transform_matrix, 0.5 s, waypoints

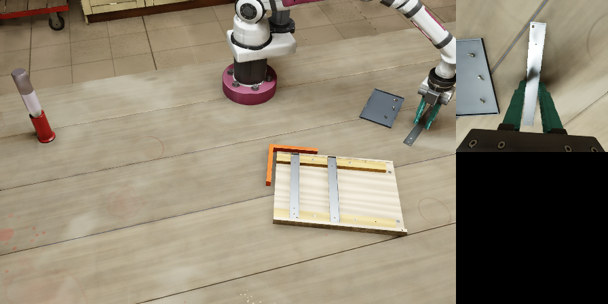R 294 436 772, 0 0 -100, 81 59 0, 22. Camera 1045 -352 1668, -65 18 -74, 26 97 0
matrix: -0.589 0.808 0.000 0.294 0.808 0.589 0.000 0.436 0.000 0.000 -1.000 0.772; gripper: 0.022

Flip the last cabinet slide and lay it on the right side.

matrix: -0.588 0.809 0.001 0.293 0.809 0.588 0.001 0.434 0.000 0.001 -1.000 0.798; gripper: 0.017
